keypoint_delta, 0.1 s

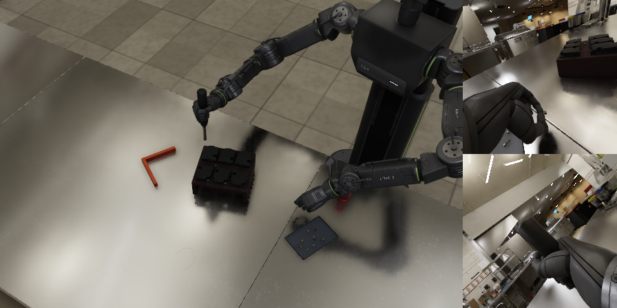R -88 1022 1007, 9 -7 -99, -99 -13 -8, 0, tips 30 53 86, 17 30 60, 4 28 59, -7 25 56, -18 24 54. L 227 1275 872, -25 91 34, 85 4 52, 0, tips 14 -33 90, 16 -43 91, 5 -37 57, -9 -35 50, -18 -34 46. Base. Camera 1326, 0 76 65, 100 0 0

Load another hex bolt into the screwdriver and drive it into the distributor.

R500499500500501500501501500t499502499i501508488m500509489r499512486l499510484 L512503493476488514474489502t500498499i500502499m500500500r500500499l500500500 B500500500
